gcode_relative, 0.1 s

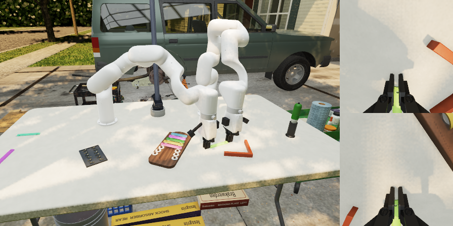R 455 193 787, -1 2 -100, -97 -25 0, 6. L 416 333 786, 1 -4 -100, 96 27 0, 8. Camera 1308 -144 1360, -90 16 -41, 17 99 0

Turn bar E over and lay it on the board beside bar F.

T1 G91 G1 X0.0 Y0.0 Z0.0 A0.0 B0.0 C0.0 S8.1
T2 G91 G1 X0.0 Y0.0 Z0.0 A0.0 B0.0 C0.0 S9.3
